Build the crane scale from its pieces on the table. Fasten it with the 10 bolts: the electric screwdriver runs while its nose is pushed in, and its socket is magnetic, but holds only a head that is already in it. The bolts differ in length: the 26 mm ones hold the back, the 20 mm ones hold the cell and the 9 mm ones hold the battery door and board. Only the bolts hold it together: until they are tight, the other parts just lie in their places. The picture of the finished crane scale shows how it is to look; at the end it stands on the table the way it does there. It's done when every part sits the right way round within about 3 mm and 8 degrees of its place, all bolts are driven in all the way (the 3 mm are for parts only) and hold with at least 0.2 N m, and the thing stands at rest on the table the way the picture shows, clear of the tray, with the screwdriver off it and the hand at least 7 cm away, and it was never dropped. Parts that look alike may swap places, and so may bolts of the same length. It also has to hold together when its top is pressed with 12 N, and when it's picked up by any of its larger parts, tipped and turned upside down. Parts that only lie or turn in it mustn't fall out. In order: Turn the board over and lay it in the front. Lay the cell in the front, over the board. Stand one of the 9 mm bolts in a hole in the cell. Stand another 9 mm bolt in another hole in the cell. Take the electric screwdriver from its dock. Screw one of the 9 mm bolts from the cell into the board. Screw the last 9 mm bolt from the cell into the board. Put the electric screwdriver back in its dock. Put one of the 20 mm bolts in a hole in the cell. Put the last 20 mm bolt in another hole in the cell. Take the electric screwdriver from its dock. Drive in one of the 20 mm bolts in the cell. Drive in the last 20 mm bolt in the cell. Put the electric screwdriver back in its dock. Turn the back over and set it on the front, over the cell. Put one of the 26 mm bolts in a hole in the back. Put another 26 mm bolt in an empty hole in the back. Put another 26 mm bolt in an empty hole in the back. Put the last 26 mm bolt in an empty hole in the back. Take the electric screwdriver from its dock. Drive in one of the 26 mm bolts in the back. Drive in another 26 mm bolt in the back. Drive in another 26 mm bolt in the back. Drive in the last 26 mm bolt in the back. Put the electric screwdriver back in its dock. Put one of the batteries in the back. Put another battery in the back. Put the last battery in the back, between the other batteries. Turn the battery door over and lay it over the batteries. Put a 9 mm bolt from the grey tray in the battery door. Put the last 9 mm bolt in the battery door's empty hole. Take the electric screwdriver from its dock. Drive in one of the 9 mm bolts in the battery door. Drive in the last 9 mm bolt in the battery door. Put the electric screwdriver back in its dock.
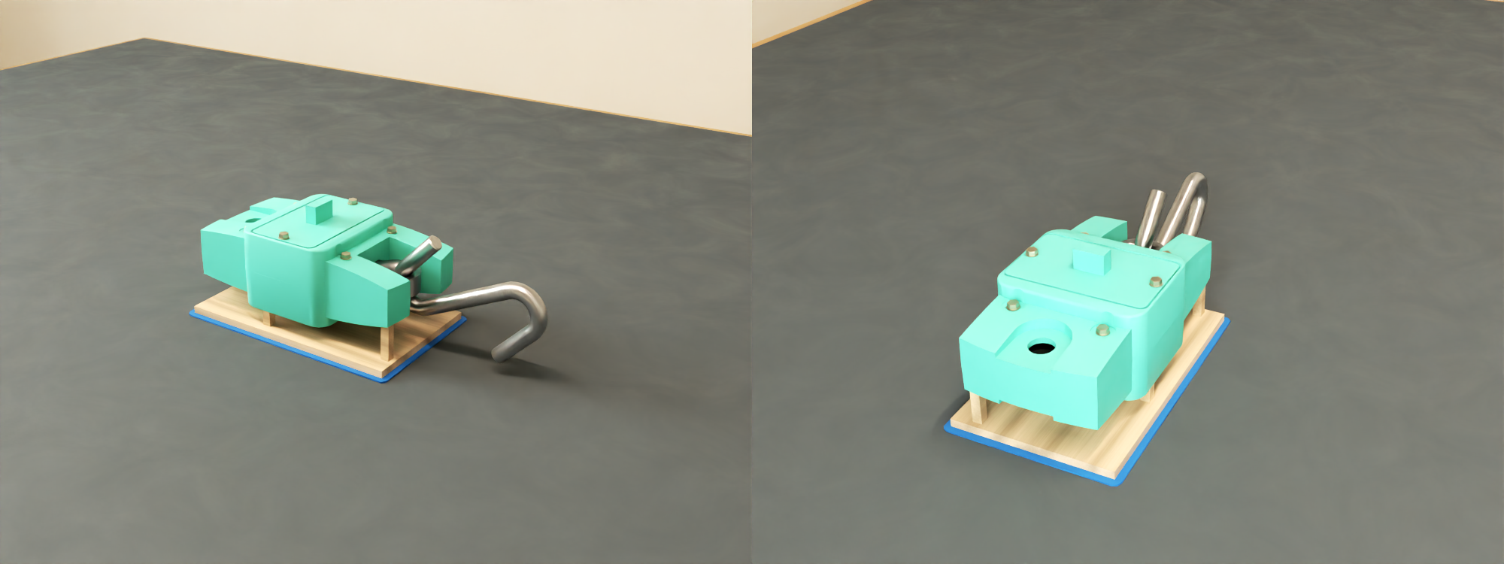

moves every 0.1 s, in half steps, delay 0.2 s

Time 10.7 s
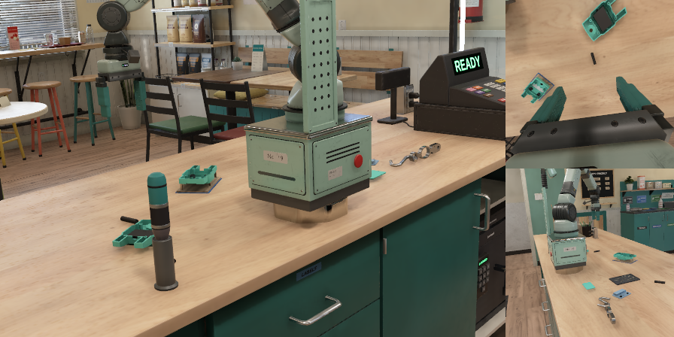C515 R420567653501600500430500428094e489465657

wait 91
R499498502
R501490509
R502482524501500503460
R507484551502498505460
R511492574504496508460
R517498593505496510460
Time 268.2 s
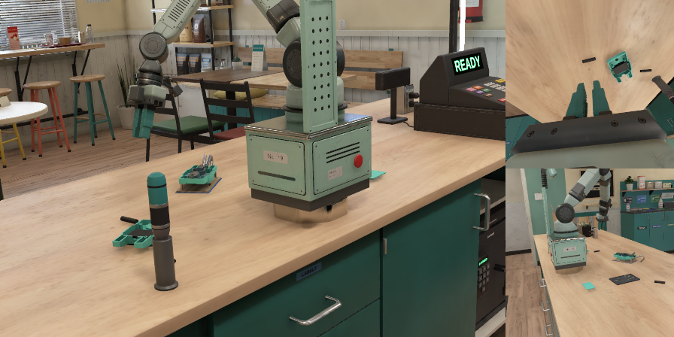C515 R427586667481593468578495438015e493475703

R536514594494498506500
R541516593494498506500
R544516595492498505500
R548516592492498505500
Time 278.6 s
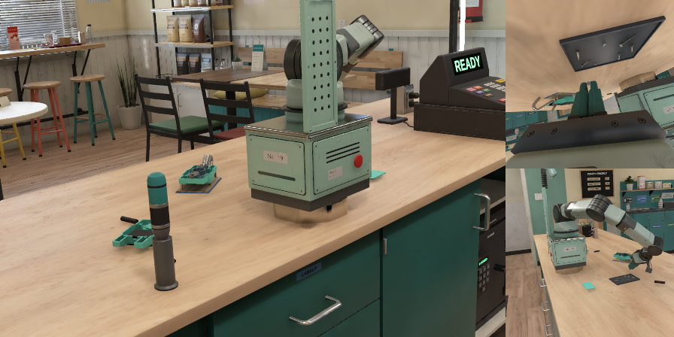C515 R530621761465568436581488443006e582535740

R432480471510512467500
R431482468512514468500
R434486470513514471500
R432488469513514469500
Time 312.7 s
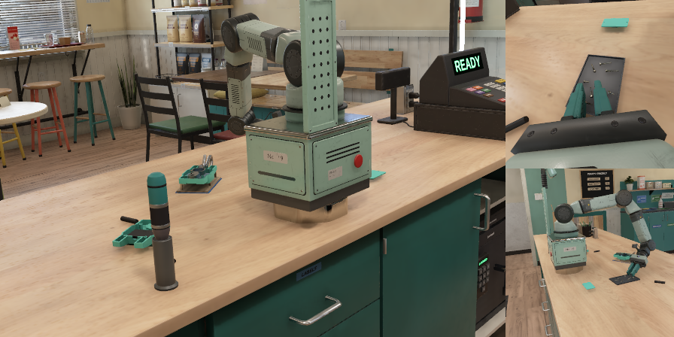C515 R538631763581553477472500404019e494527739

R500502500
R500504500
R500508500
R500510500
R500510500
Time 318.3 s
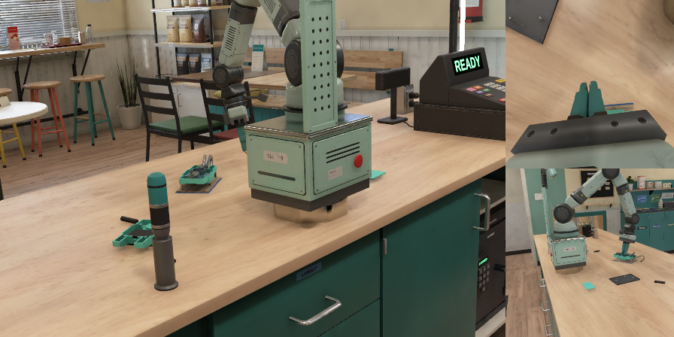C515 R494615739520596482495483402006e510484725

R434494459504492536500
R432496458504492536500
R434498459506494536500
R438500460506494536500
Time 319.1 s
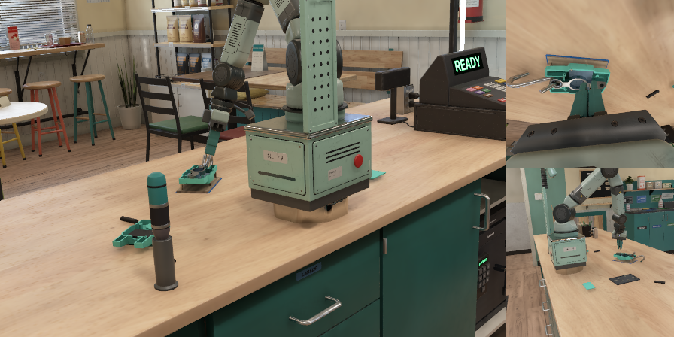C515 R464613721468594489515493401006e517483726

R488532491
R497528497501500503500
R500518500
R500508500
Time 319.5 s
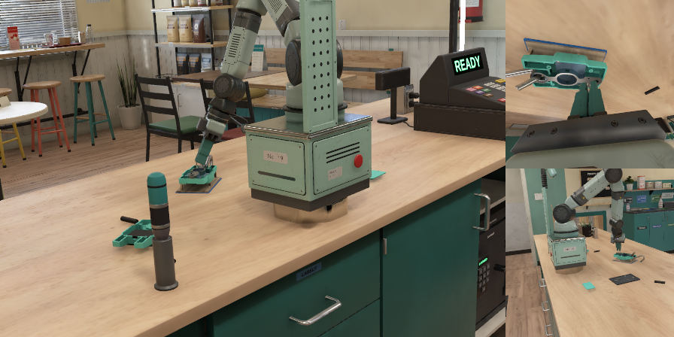C515 R458618717457590490517497402006e513490731

hold
hold
hold
hold
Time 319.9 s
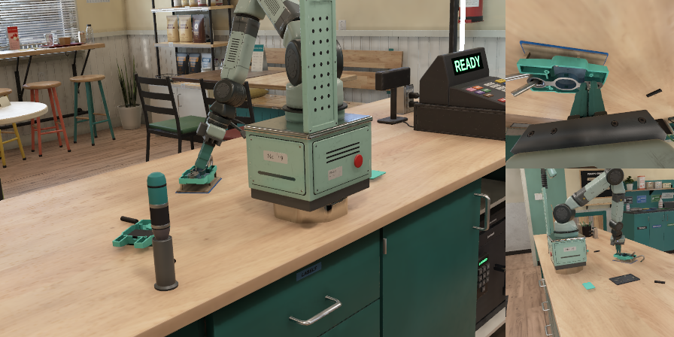C515 R458621717457590490517498402006e512492731

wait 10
R499502502
hold
R502504501
R502506501
R500506500
hold
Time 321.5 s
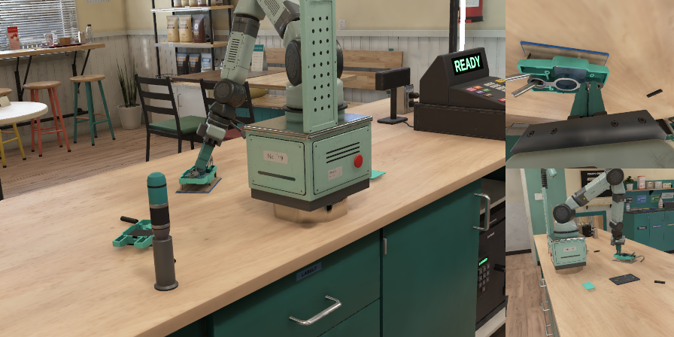C515 R458621717457590490517498402006e512492732

R498502499
hold
R500502500
R500502500
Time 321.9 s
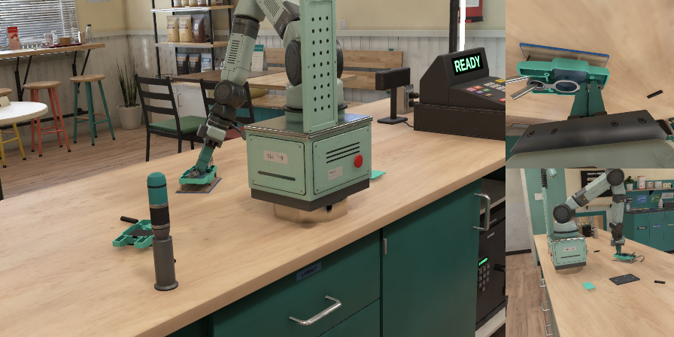C515 R458622717457590490517497402006e511493732

R500502500
R502502501
R502502501
hold
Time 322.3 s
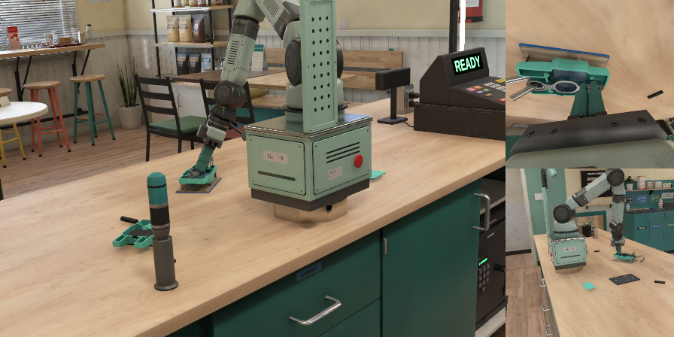C515 R458623717457590490517498402006e511494732

R499502502
R499504502
hold
R500502500
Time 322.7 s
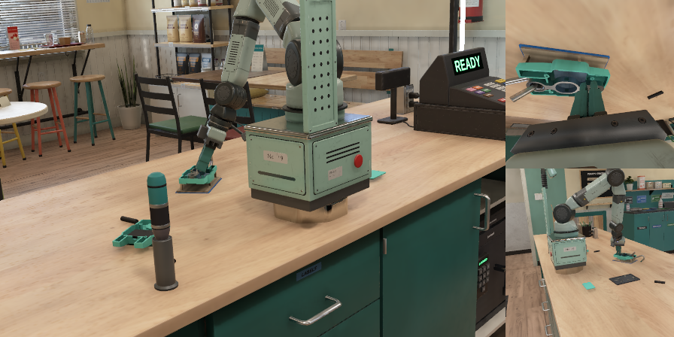C515 R458623717457590490517497402006e511494733

hold
R500502500
hold
hold
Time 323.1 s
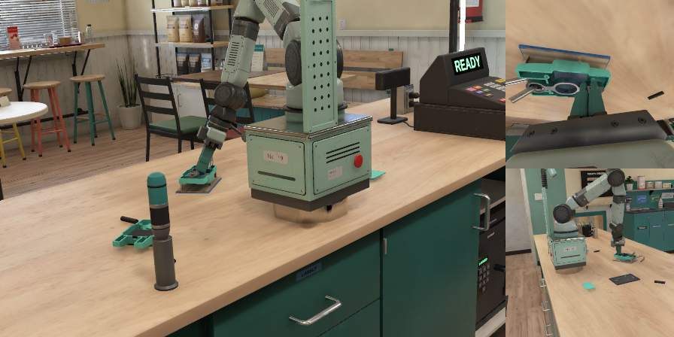C515 R458623717457590490517498402006e511494733

hold
hold
Re486494491
hold
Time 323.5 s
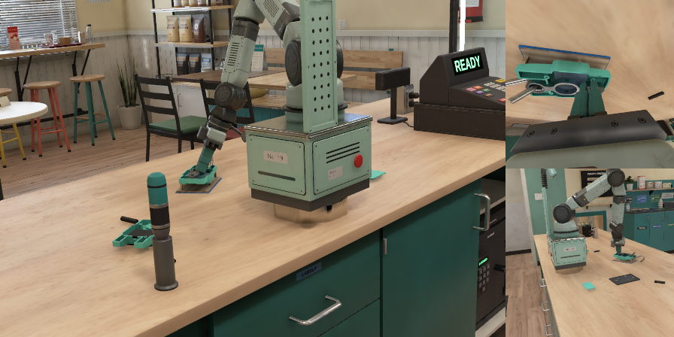C515 R458624717457590490517498402006e511495733

hold
hold
hold
hold
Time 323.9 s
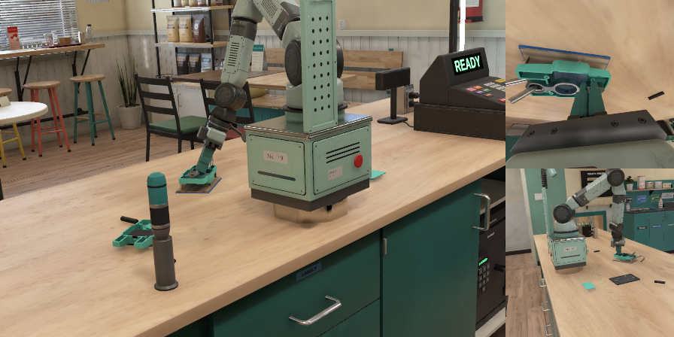C515 R458624717457590490517498402006e509494732

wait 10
R500502500
R500504500
R500506500
hold
R500504500
hold
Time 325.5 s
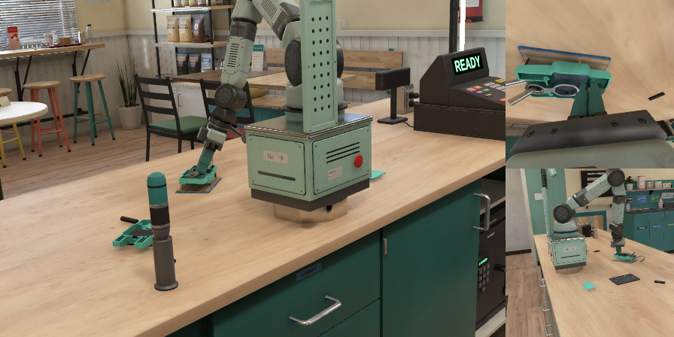C515 R458624717457590490517498402006e508495732

R501502498
R501502498
hold
R500502500
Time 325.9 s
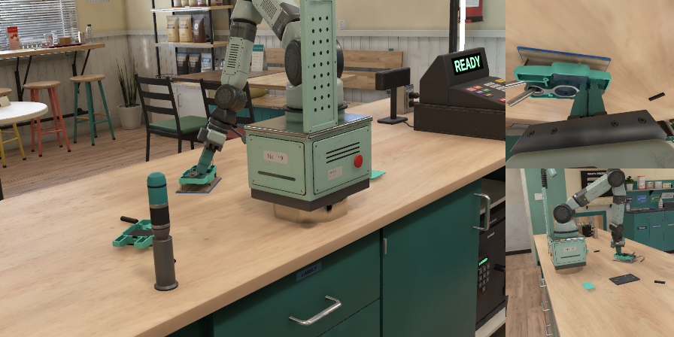C515 R458625717457590490517498402006e508495732

hold
hold
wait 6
Re491498495
hold
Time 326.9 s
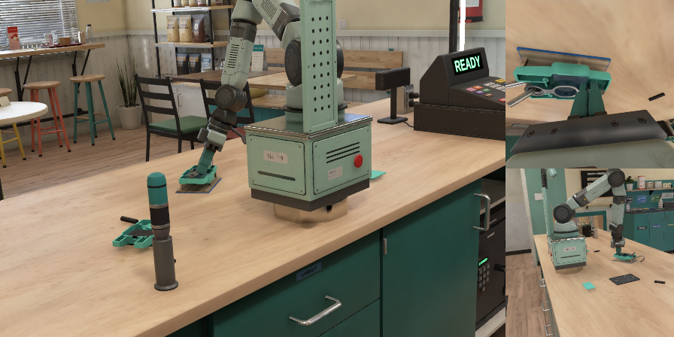C515 R458625717457590490517498402006e508495732

hold
hold
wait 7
R500502500500500500514
R500502500500500500505
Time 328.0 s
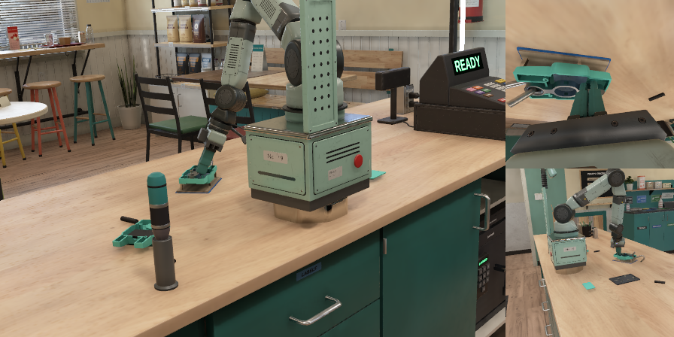C515 R458625717457590490517498402006e507495732

hold
hold
hold
hold
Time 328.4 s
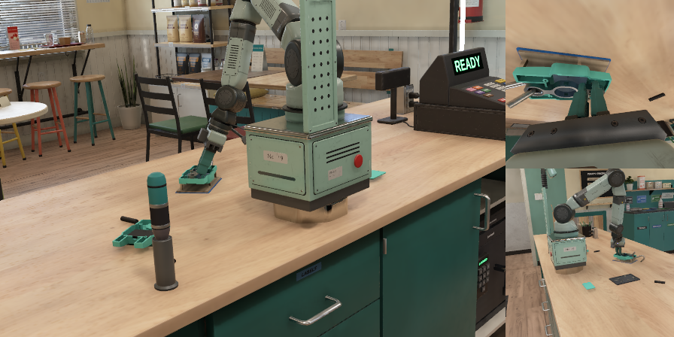C515 R458625717457590490517498402011e507495732

hold
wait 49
R500498500
R500488500
R500476500
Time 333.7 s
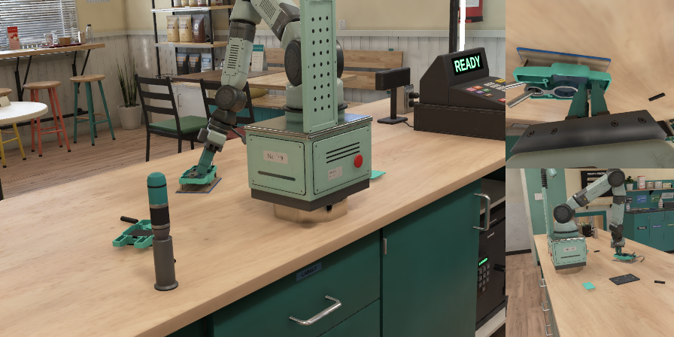C515 R458625717457590490517498402011e507495732

R495460496500498500500
R483444489503496499540
R458438474505490498540
R439442457506486494540
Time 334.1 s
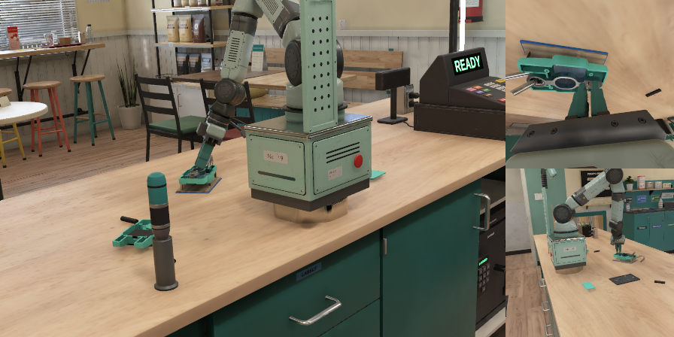C515 R458619716457590490518498402011e510491730

R429448444508484495540
R425454437508482495528
R427460431508482495500
R430462423508482495500
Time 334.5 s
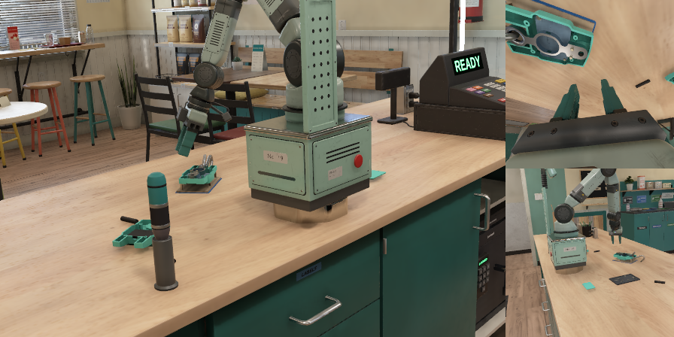C515 R447608708460591491526502404042e503480716

R438464418508482495500
R444466414508482495500
R447470413508482495500
R449474411508482495500
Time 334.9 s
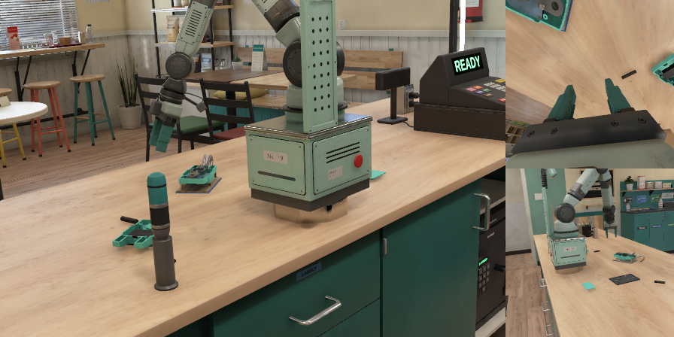C515 R431598689466594492541507409055e492473699

R451472406508482495500
R459474408506484494500
R465474402506484494500
R472476401506482494500
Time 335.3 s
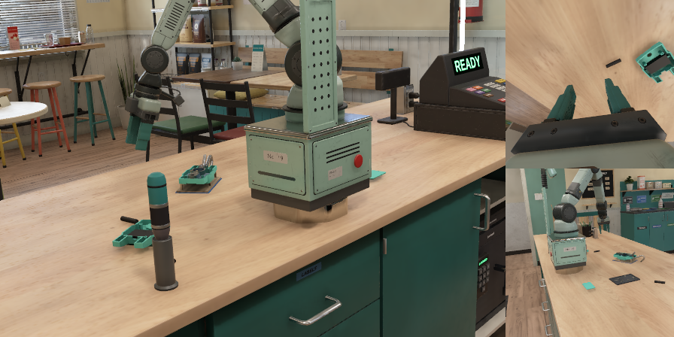C515 R420592670471596494553510416055e486471681

R477476400506482496500
R483476400504482495500
R491476401505484493500
R496476399505484493500
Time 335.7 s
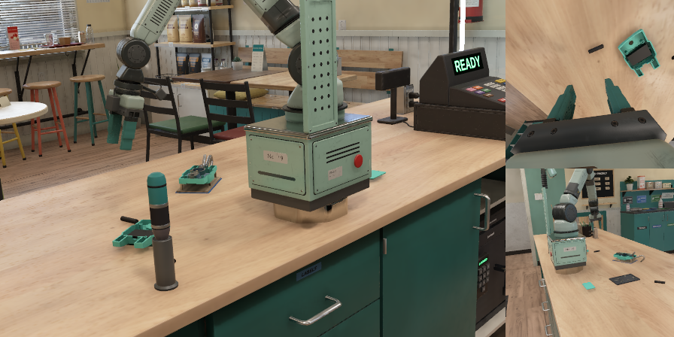C515 R415588651476597495563511423055e482471668

R503478399504482495500
R508480396504482495500
R512480396505484493500
R519480396505484493500
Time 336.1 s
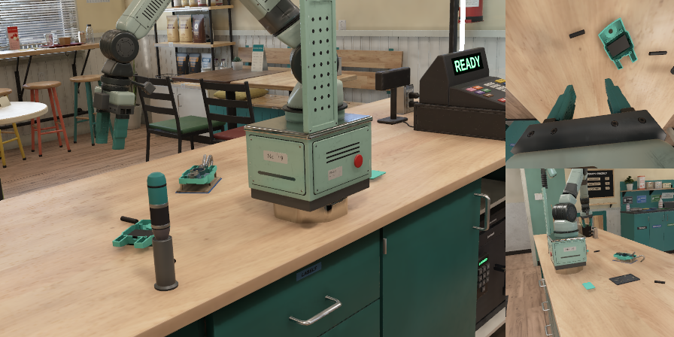C515 R414582626482598495574511434055e481471658

R527480395504482495500
R533482397504482495500
R538482397505482493500
R541482400503484492500
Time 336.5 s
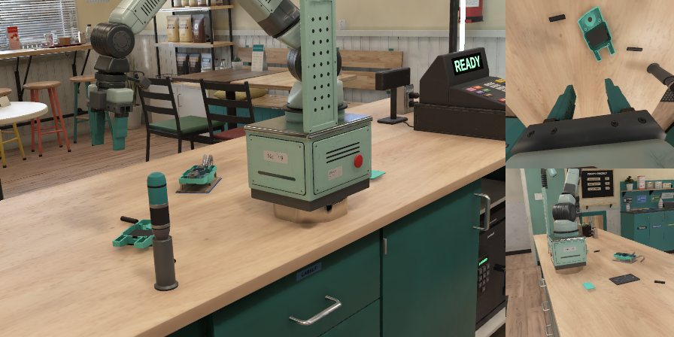C515 R419578604486599497582509444055e480473648

R546482402502484494500
R549482405502482494500
R553488407503482492500
R556492410503484492500
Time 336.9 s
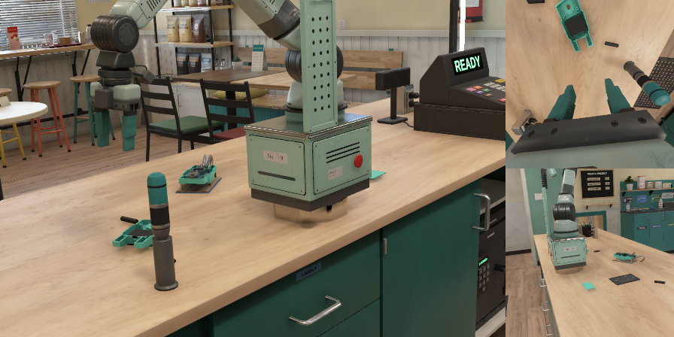C515 R429574582491600498589507455055e481475638

R562494410502484494500
R567496414502484494500
R569504421500484494500
R566522430500484494500
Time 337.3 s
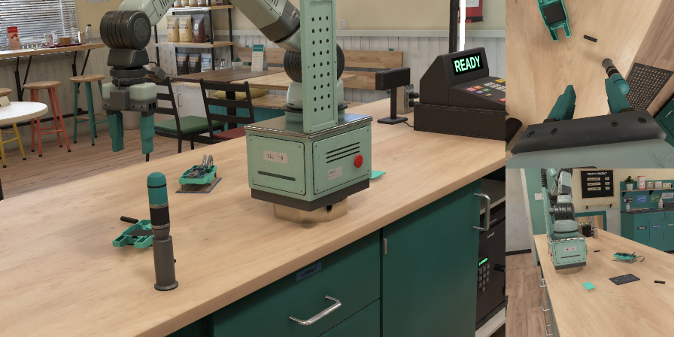C515 R442572563497600499594503466055e482478627

R539552457501490496500
R518576481
R503582497
R500570500
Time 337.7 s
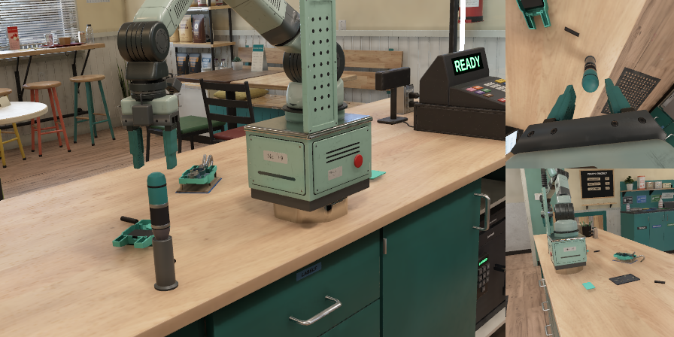C515 R453579551500600501597500475055e483483618

R500558500
R500544500
R500528500
R500518500
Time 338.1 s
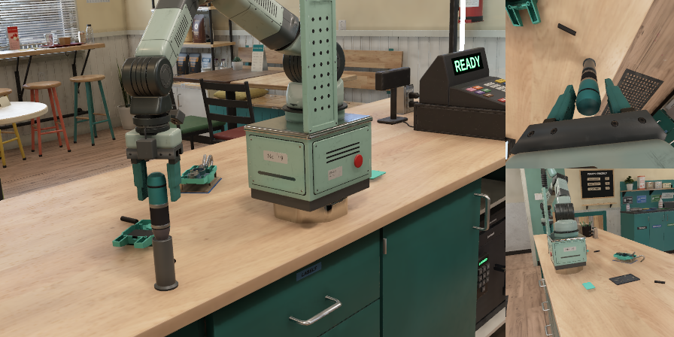C515 R453593551500600500597500475055e480489613

hold
R500502500
hold
hold
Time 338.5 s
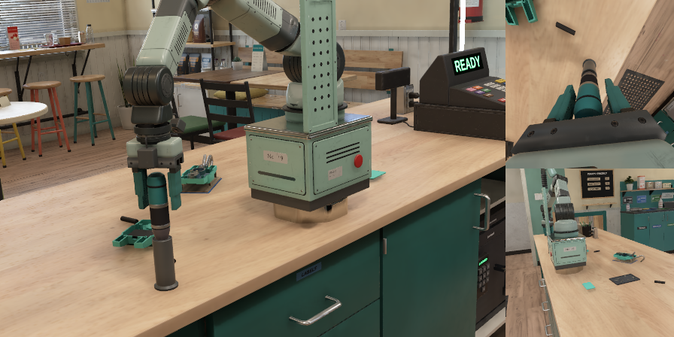C515 R453597551500600500597500475055e479491612

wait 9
R498500499
R496500499
R496500501
hold
R500500500
hold
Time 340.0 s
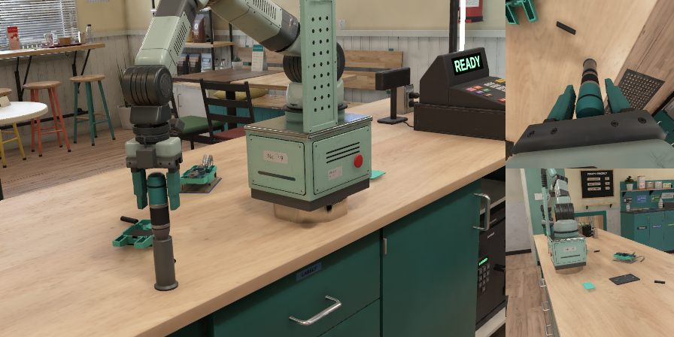C515 R452597551500600500597500475055e478492612

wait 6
R500500500500500500460
R500500500500500500460
R500500500500500500460
R500500500500500500462
hold
